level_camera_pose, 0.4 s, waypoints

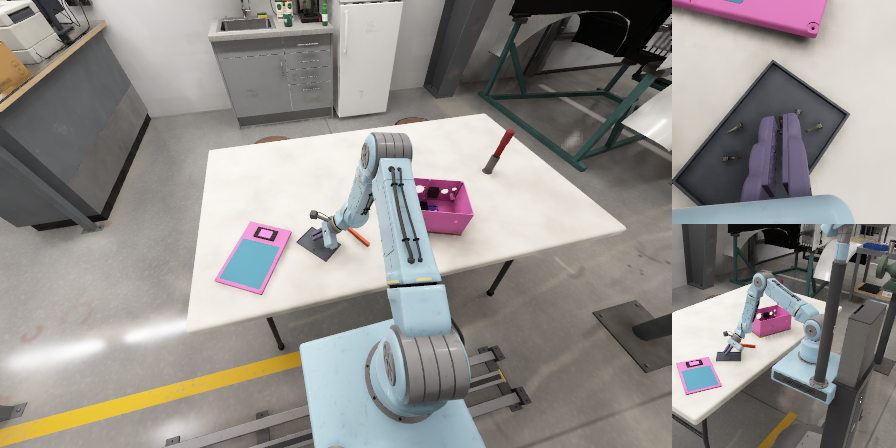R -80 775 569, -75 66 0, -15 -18 97, 6. Base. Camera 1568, 0 78 63, 100 0 0
R480694392425566500485482597006 B500500500

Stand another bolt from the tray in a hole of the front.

R476692393435576501449455573000
